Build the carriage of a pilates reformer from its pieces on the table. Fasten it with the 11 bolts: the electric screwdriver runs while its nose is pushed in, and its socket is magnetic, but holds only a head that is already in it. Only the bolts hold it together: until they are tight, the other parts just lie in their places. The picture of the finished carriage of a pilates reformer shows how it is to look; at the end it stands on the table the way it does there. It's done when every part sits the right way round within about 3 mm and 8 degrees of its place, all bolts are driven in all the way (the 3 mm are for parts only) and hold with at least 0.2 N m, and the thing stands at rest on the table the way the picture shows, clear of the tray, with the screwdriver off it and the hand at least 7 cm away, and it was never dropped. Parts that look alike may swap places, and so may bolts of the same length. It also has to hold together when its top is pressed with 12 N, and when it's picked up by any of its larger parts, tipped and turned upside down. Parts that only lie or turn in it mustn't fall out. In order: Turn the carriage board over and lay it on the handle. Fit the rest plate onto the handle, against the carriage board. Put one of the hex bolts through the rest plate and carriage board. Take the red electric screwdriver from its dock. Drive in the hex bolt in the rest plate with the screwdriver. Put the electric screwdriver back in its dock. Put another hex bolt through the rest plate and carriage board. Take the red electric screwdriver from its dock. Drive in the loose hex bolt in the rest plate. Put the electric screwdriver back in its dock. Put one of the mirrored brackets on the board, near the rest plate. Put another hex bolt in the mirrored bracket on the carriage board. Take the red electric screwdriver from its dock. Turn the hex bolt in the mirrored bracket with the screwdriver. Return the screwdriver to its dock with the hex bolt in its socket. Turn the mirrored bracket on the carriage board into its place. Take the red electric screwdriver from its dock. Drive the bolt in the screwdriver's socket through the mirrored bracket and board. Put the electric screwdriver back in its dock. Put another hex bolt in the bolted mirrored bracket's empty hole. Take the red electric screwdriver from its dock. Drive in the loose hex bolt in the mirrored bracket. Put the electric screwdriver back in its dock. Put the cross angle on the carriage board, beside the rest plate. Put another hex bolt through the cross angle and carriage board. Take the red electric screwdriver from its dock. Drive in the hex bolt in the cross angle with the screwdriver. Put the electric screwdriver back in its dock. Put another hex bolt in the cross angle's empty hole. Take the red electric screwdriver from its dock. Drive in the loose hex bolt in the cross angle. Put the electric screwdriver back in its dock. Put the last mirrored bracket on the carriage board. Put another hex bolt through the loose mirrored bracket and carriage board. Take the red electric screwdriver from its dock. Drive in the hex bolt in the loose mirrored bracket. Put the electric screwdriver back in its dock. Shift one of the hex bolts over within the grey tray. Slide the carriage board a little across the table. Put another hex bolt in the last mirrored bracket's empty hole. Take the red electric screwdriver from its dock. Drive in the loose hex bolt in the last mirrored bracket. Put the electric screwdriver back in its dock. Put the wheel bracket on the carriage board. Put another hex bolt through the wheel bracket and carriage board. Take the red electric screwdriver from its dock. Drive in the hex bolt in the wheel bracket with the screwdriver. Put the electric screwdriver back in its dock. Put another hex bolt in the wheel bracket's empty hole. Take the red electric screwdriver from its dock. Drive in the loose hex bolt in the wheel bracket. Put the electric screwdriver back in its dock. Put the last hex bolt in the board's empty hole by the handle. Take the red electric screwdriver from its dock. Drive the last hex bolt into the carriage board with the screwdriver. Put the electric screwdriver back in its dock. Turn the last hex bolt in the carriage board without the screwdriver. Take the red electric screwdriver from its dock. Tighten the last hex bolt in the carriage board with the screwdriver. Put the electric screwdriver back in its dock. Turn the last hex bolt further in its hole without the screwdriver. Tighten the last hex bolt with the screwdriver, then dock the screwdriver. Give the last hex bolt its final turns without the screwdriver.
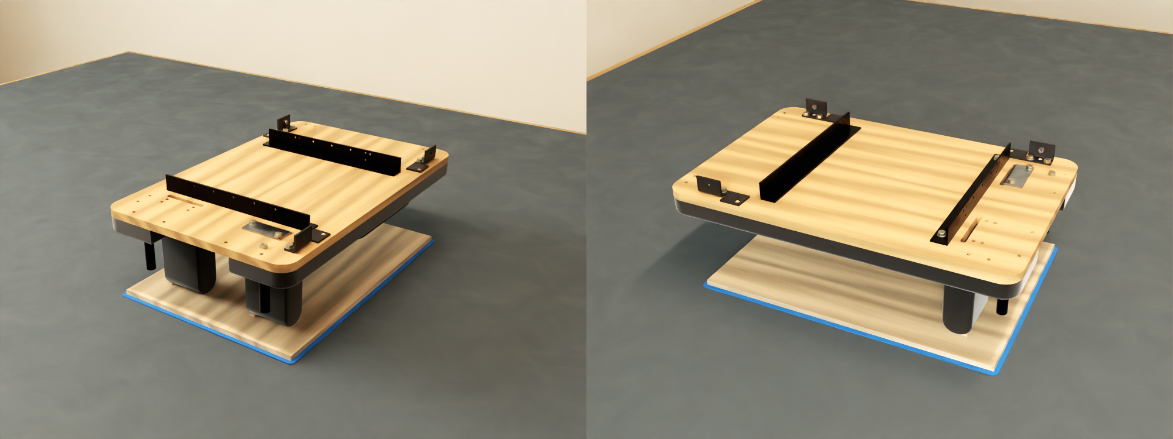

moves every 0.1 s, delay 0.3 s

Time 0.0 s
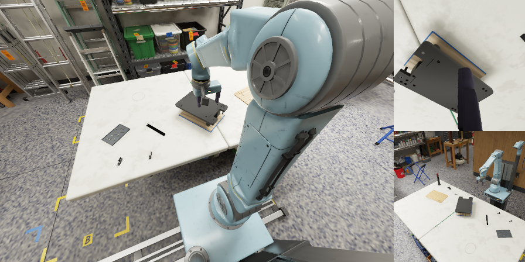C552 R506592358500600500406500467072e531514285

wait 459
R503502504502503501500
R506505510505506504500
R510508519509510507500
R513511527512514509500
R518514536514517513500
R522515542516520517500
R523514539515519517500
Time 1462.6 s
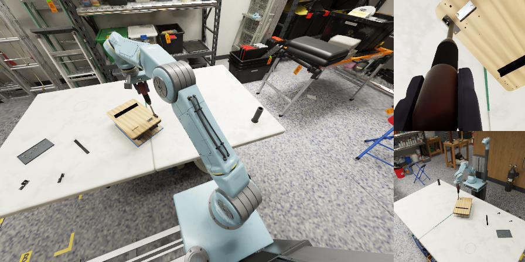C552 R432598390508600498406507467034e486550334

hold
hold
hold
hold
hold
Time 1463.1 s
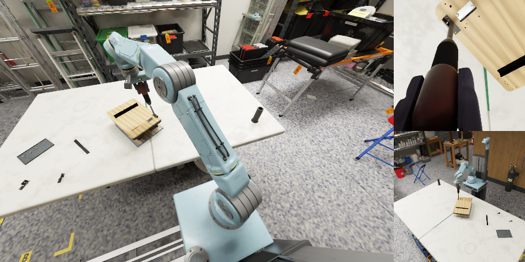C552 R432598390508600498406507467034e486550334

hold
hold
hold
hold
hold
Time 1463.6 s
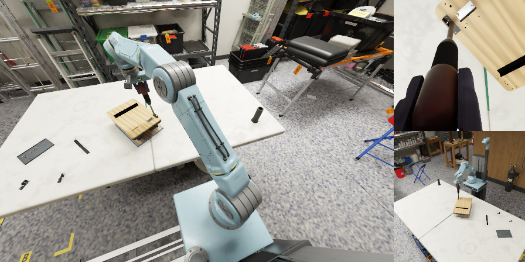C552 R432598390508600498406507467034e486550334

hold
hold
hold
hold
hold
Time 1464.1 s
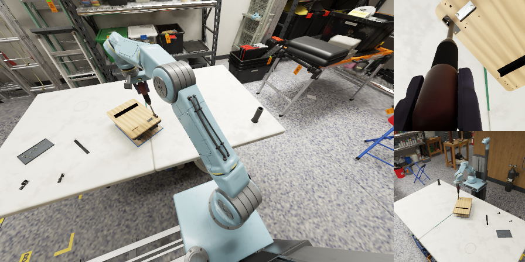C552 R432598390508600498406507467034e486550334

hold
hold
hold
hold
hold
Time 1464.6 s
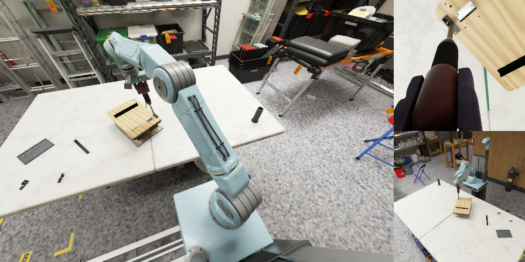C552 R432598390508600498406507467034e486550334

hold
hold
hold
hold
hold
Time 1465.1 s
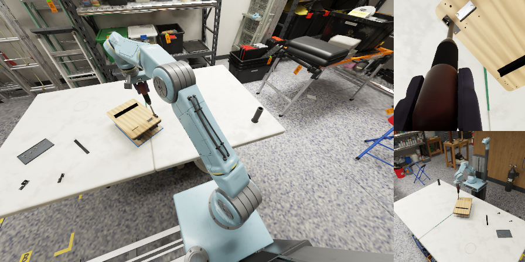C552 R432598390508600498406507467034e486550334

hold
hold
hold
hold
hold
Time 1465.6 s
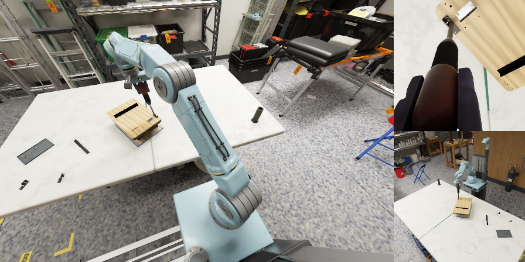C552 R432598390508600498406507467034e486550334

hold
hold
hold
hold
hold
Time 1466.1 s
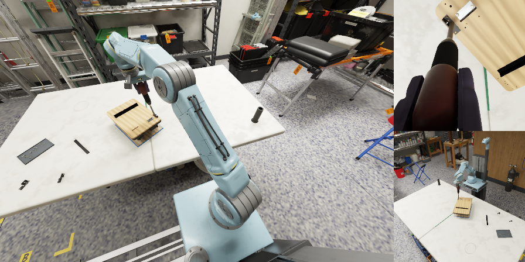C552 R432598390508600498406507467034e486550334

hold
hold
hold
hold
hold
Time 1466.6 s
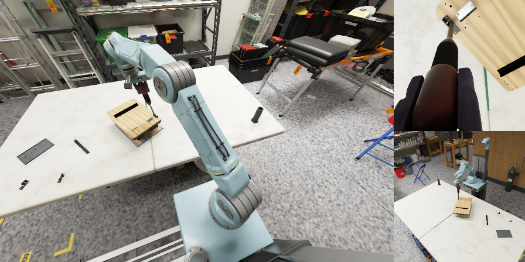C552 R432598390508600498406507467034e486550334

hold
hold
R500502499498499501500
R501502498499499502500
R502502498500500502500
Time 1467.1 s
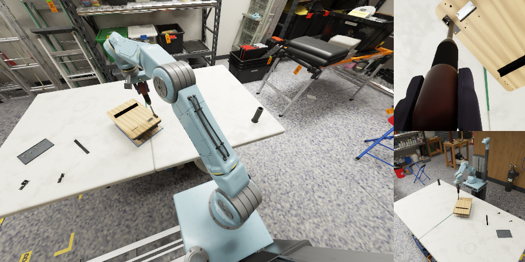C552 R432598390508600498406507467034e486550334

R502501498500500502500
R502501497500500502500
R501501497500500502500
hold
hold
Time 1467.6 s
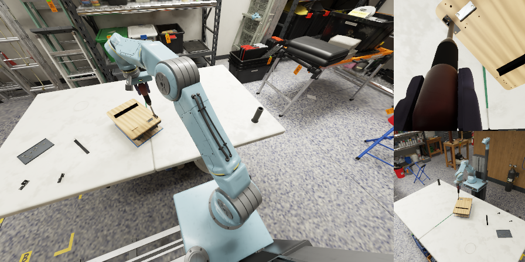C552 R433598388506600501406505466034e489546332

hold
hold
hold
hold
hold
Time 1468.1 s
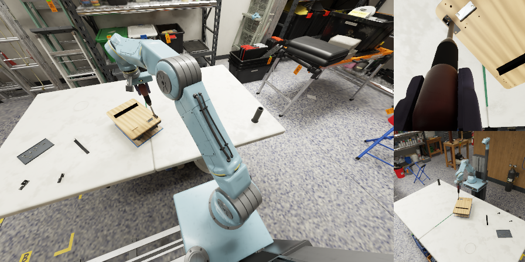C552 R433598388505600502406505466034e490544331

hold
hold
hold
hold
hold
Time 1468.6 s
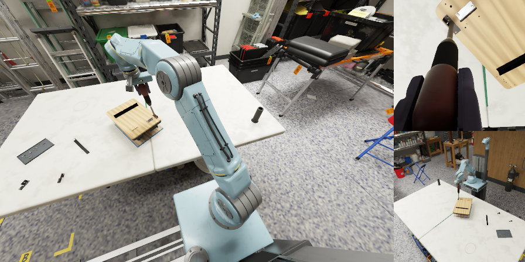C552 R433598388505600502406505466034e490544331

hold
hold
hold
hold
hold
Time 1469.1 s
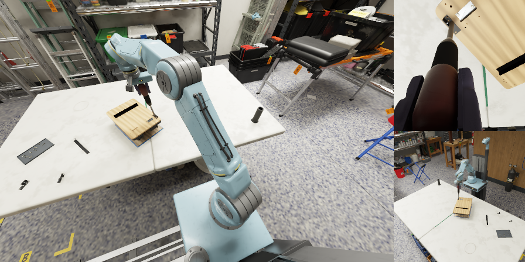C552 R433598388505600502406505467034e490544331

hold
hold
hold
hold
hold
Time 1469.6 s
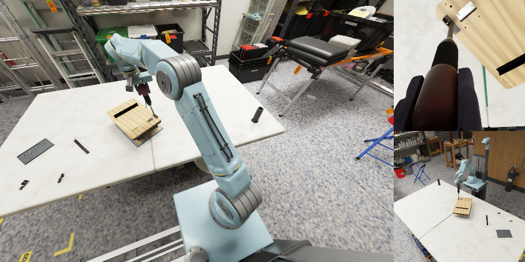C552 R433598388505600502406505466034e490544331

hold
hold
hold
hold
hold
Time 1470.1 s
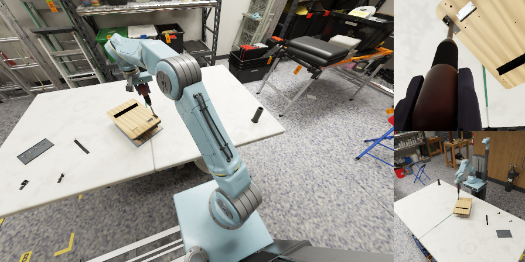C552 R433598388505600502406505466034e490544331

hold
hold
hold
hold
hold
hold
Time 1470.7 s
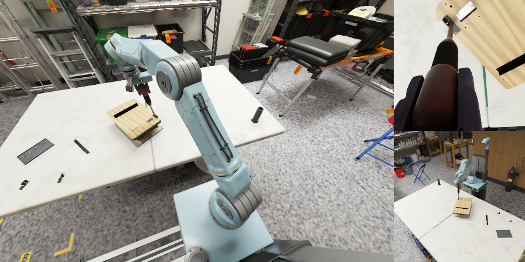C552 R433598388505600502406505467034e490544331

hold
hold
hold
hold
hold
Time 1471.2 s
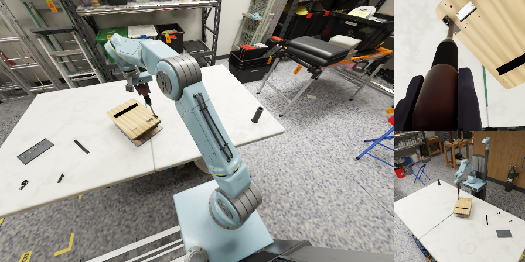C552 R433598388505600502406505466034e490544331

hold
hold
hold
hold
hold
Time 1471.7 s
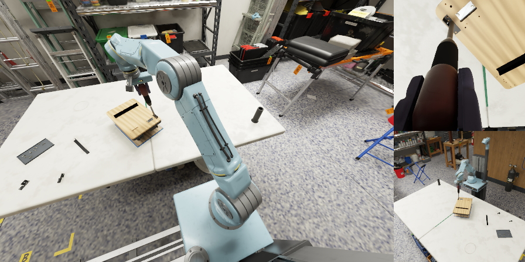C552 R433598388505600502406505466034e490544331

hold
hold
hold
hold
hold
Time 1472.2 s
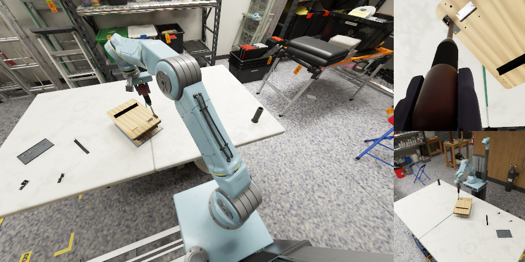C552 R433598388505600502406505466034e490544331

hold
hold
hold
hold
hold
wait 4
